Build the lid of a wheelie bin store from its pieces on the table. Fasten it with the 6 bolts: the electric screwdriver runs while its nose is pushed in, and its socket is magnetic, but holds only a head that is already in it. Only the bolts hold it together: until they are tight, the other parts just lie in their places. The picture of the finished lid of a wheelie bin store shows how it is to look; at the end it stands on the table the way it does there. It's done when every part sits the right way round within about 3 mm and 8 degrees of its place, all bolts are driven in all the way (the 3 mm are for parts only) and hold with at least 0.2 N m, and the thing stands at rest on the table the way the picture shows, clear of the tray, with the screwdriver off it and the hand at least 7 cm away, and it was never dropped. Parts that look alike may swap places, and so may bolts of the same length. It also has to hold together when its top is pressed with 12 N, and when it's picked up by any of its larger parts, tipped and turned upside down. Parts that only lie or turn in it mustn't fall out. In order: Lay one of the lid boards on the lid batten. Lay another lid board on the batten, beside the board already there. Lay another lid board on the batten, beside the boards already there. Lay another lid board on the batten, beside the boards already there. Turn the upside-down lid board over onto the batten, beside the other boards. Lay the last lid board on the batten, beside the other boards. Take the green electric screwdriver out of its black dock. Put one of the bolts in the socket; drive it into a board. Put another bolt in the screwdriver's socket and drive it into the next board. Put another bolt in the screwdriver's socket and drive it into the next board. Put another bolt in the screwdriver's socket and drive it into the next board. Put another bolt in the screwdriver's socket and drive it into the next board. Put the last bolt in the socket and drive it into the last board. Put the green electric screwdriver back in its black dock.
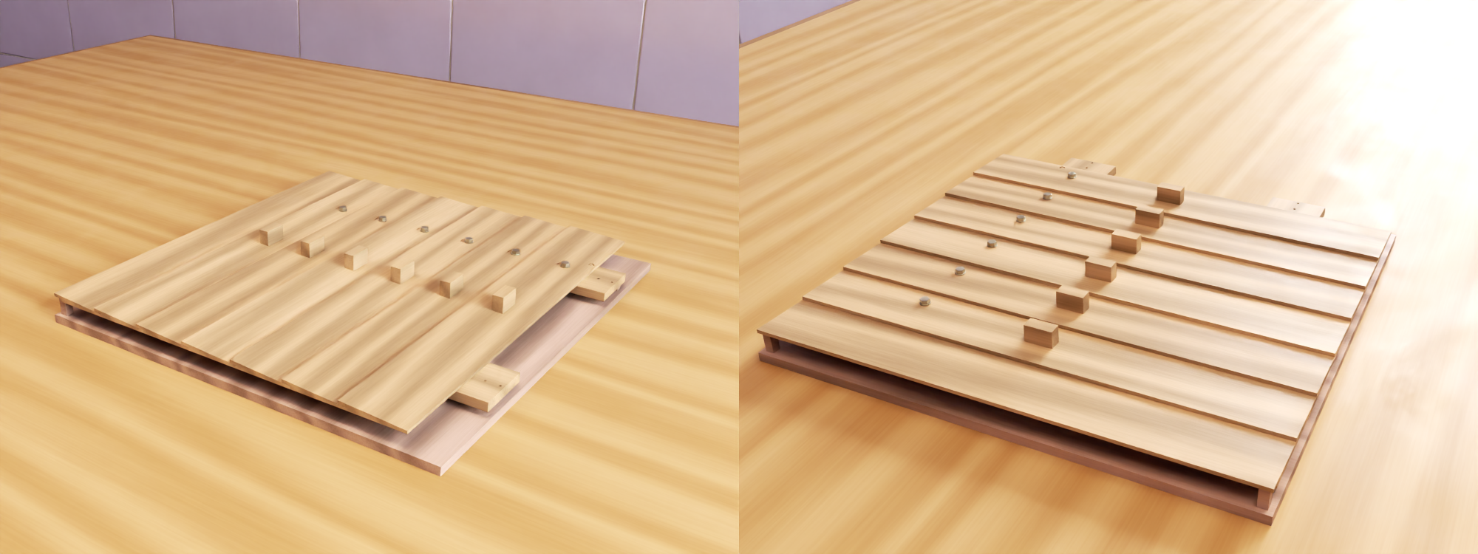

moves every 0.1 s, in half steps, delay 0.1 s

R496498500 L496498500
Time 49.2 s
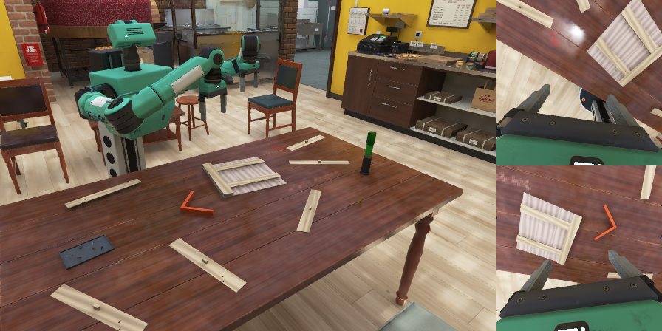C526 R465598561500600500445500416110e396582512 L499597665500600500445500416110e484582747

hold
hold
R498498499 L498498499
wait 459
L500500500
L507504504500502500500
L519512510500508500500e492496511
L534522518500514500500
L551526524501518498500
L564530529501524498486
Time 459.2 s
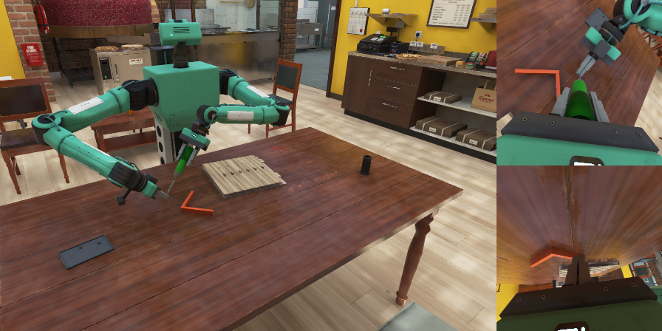C526 R418671529547574547429500571002e312606544 L434642545456579457417482552037e533612623

R501492503495500506500 L499500502455580456500
L497500501455580456500
L496500503461570462500e498472495
L498500504468556470500
L498500504481534481500
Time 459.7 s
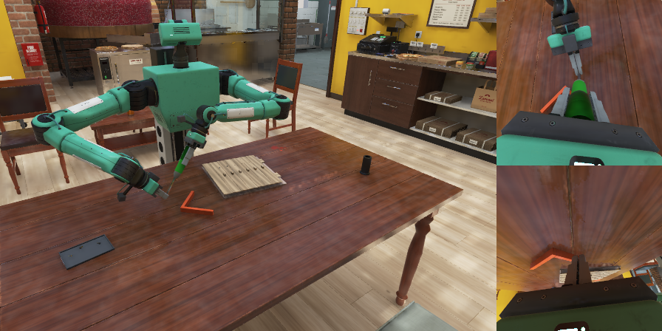C526 R418671529545577545429500571001e312606543 L434642545456579457467531589037e534604622

hold
L499500502
hold
hold
L501500503
L501500503500500500500
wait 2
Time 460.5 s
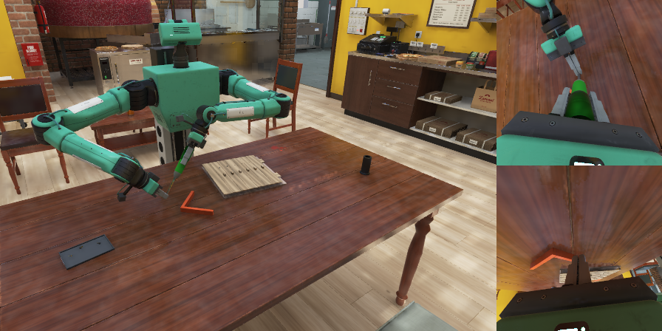C526 R418671529545577545429500571001e312606543 L434642545456579457473535590037e534604622

hold
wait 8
R503496504501500498514
R503496504501500498511
hold
hold
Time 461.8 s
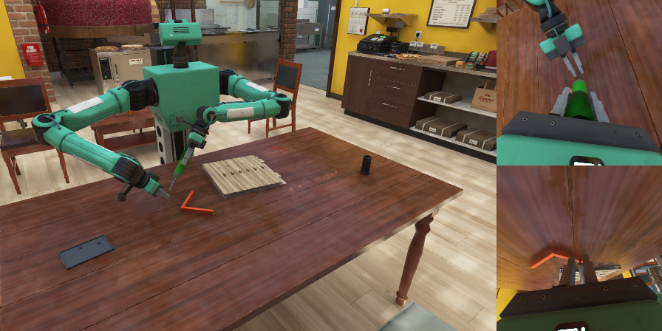C526 R419670529546576546429500571012e312606543 L434643545457579457473534590037e533604622

R498498504
R496494500 L503490506
R493490496499500502500 L506486510
R487488486500502504500 L513482518500500500500
R476488476501506507500 L522480527501500498500
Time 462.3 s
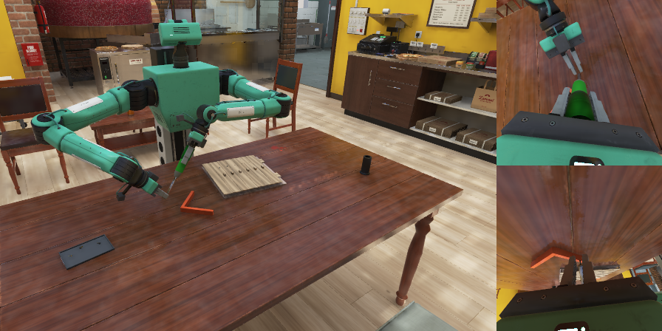C526 R417669528545577546430499571012e311605544 L435641546457579457474534590037e535603623

R461492462499514515500 L530482541505500496500
R450496449499522524500 L535486554505500494500
R437502435498534533500 L543488568510500489500e535472532
R427504423496544541500 L552490577514500487500
R423502419492552545500 L556490583516500483500
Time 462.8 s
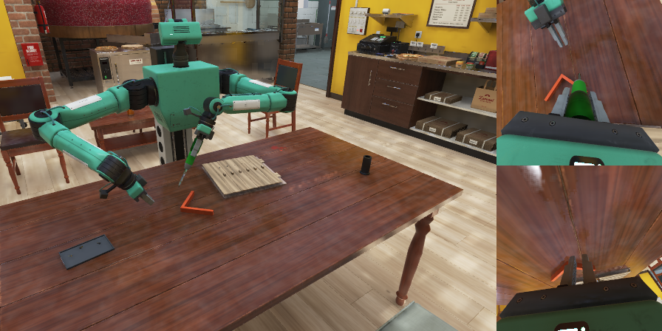C526 R404669512535587535450486586012e309601545 L445638560463585463476529592037e543597631

R422504416491558547500 L557492589518500482500
R423502414487560545500 L557488589520500479500e530456534
R425506415485560542500e508496493 L557488589520500479500
R429504420484554535500 L558488587520500479500e523458534
R433508426484550530500 L558492587521500477500
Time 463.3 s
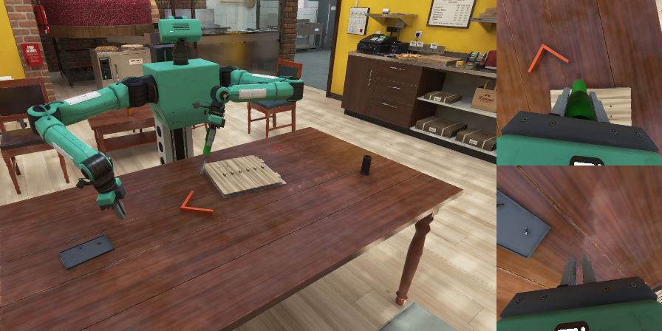C526 R384671490512599512505487599012e309599545 L459636583479596479479516596037e551588641

R441504431483540523500 L559484585520502479500
R448508441486530518500 L560490588519500481500
R459510454490518511500 L561494586518500482500
R469510464495510506500 L557496582516500483500e525480547
R483508477496506503500e512498490 L547502570511500488500
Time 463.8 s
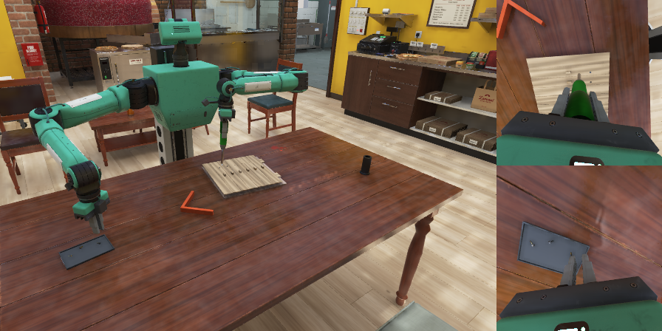C526 R372674475501600501530499595012e311600543 L473635605495600495482504598037e557581653

R490506488 L537508558509500491500
L528512546
R499500502 L520514535504500497500
L513514523
L510508512501500498500
